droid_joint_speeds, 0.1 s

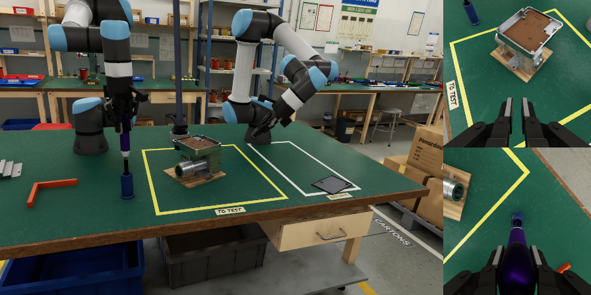R joints 0 -5 108 105 88 -45, 511 -279 255, 2 3 -100, 71 -71 -1, 34. L joints -5 6 107 91 56 53, 502 190 208, -27 -58 -77, -91 42 -1, 11. Camera 1445 -292 544, -88 32 -36, 32 95 7

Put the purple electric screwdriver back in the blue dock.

[0.02, 0.08, 0.26, 0.34, 0.00, 0.02, 0.72, 0.00, 0.00, 0.00, 0.00, 0.00, 0.00, 0.87]
